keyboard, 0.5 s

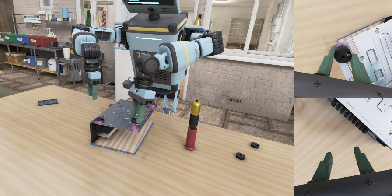R -244 313 848, 0 100 0, 57 0 -82, 46. L -25 325 656, -16 98 -12, -58 0 81, 36. Base. Camera 480, 2 35 94, 100 -5 0

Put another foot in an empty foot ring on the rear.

L> f15 x36
